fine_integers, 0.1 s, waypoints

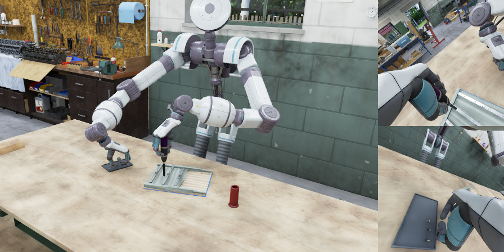R 739 -143 782, 0 -1 -100, -82 57 0, 0, tips 24 44 133, 27 73 135, 8 54 92. L 736 154 949, -3 1 -100, -98 21 3, 23, tips 21 -30 153, 34 -72 154, 8 -75 153. Base. Camera 1921 1085 1608, -79 -52 -33, -56 83 3
73916,-14300,78226,14627,-27757,74,0,2423,4403,13284,2687,7261,13508,814,5406,9237,73554,15413,94865,19666,-24310,-456,2280,2111,-3008,15271,3391,-7191,15425,831,-7463,15344,0,0,0

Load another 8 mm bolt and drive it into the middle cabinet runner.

74044,-14479,77626,14777,-27751,36,0,2449,4426,13275,2687,7233,13519,905,5339,9106,73467,15381,95091,19662,-24312,-446,790,2434,-6706,13972,3030,-5569,14715,737,-5492,14283,-3,-24,-1
